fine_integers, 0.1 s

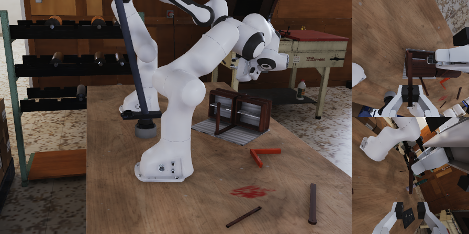R 497 220 285, -71 69 -15, 31 50 81, 23. L 430 231 322, 9 -10 -99, 71 -69 14, 6. Camera -230 -1581 674, 22 91 -34, 98 -22 3
49685,22007,28500,1780,-18932,-12370,2304,43008,23126,32211,27727,11681,682,634

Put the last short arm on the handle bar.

48559,23077,28197,1726,-18917,-12400,2304,43005,23152,32188,27724,11696,674,0
